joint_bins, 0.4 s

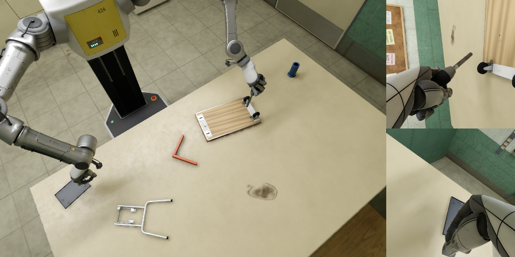R joints 82 60 -116 93 -112 70 -31, 558 -396 817, 5 7 -100, 4 -100 -7, 0, tips 19 45 122, 20 57 124, 7 47 74, -11 44 66. L joints 62 84 -99 101 -4 -36 52, 680 537 944, 40 67 -63, -83 55 6, 0, tips 25 -82 120, 25 -82 98, 6 -50 85, -12 -38 75. Torso joints 754. Base. Camera 1122 -135 1894, -41 23 -88, 57 82 -5

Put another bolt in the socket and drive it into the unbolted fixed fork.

122 90 151 93 187 170 183 0 128 128 128 128 128 128 128 128 128 128 128 128 139 129 125 170 138 107 127 0 128 128 128 128 128 128 128 128 128 128 128 128 126 128 128 128
